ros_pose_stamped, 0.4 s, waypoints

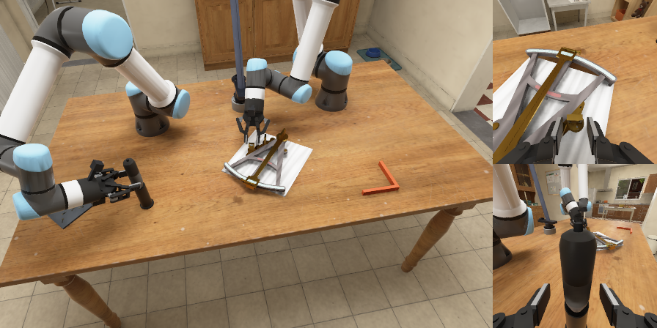R 508 -442 901, -47 81 -35, 86 50 0, 68. L 320 -12 835, 60 -20 -77, -30 -95 0, 35. Camera 1204 -166 1625, -69 10 -72, 17 98 -3
right_pose: {position: {x: 0.5081, y: -0.4420, z: 0.9013}, orientation: {x: -0.408, y: -0.712, z: -0.285, w: 0.495}}
right_gripper: {position: 0.0681}
left_pose: {position: {x: 0.3198, y: -0.0122, z: 0.8351}, orientation: {x: 0.930, y: -0.144, z: 0.333, w: 0.054}}
left_gripper: {position: 0.0348}

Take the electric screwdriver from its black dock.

right_pose: {position: {x: 0.5082, y: -0.4419, z: 0.9014}, orientation: {x: -0.410, y: -0.713, z: -0.284, w: 0.493}}
left_pose: {position: {x: 0.3228, y: -0.0137, z: 0.8660}, orientation: {x: 0.931, y: -0.146, z: 0.330, w: 0.052}}
left_gripper: {position: 0.0398}
